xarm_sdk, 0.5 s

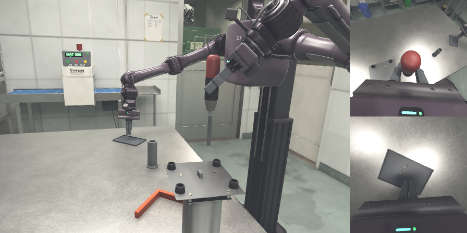R 593 -222 39, 6 12 -99, 98 -21 3, 2. L 446 456 371, 60 -32 -74, -48 -88 0, 33. Base. Camera 687 989 447, -27 -93 -25, -96 27 3
right.set_servo_cartesian([592.6, -222.5, 39.3, 178.1, -7.5, 78.0])
right.set_gripper_position(13)
left.set_servo_cartesian([445.6, 455.6, 371.1, -179.8, -42.5, -28.5])
left.set_gripper_position(255)
base.move(0.0, 0.0, 0.0)

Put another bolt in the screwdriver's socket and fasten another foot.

right.set_servo_cartesian([569.3, -172.8, 77.3, 164.5, -7.2, 108.4])
right.set_gripper_position(2)
left.set_servo_cartesian([439.6, 331.9, 369.0, -180.0, -42.9, -42.6])
left.set_gripper_position(3)
base.move(-0.1, -0.2, 0.0)
